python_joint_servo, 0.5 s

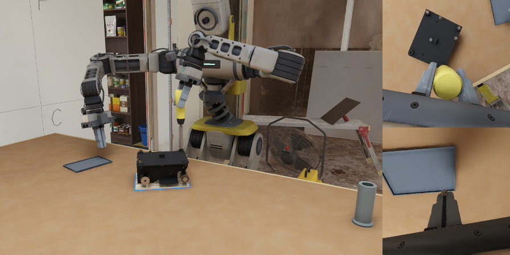R joints 87 65 -103 105 -86 67 130, 421 -278 70, 2 21 -98, -100 6 -1, 4. L joints 91 32 -74 123 84 -91 51, 374 35 245, 26 -23 -94, -65 -76 0, 34. Torso joints 368. Base. Camera 1280 602 418, -84 -48 -23, -50 87 0
right.servo_j([1.522, 1.138, -1.802, 1.826, -1.506, 1.163, 2.276])
right.gripper.move(0.004)
left.servo_j([1.582, 0.552, -1.289, 2.151, 1.460, -1.580, 0.882])
left.gripper.move(0.034)
torso.move(0.368)
base.move(0.000, 0.000, 0.000)

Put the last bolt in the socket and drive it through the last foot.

right.servo_j([1.457, 1.211, -1.735, 1.849, -1.266, 1.018, 1.325])
right.gripper.move(0.000)
left.servo_j([1.594, 0.558, -1.317, 2.151, 1.460, -1.557, 0.882])
left.gripper.move(0.024)
torso.move(0.366)
